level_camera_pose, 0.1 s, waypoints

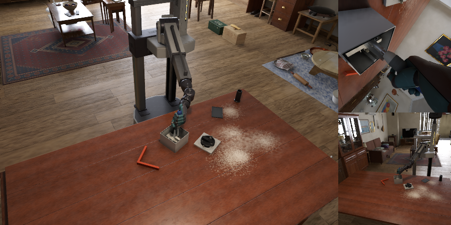R 41 987 1031, -86 15 -49, 51 19 -84, 0, tips 35 65 102, 19 35 78, 5 28 74, -8 26 68, -21 28 66. Base. Camera 1919, 2 66 75, 100 -3 0
R510747508414515451551519416000t500500500i500500500m500500500r500500500l500500500 B500500500

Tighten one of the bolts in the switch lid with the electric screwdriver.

R510748508413511451550519415000t499503498i500498499m500500501r500500499l504502485 B500501500
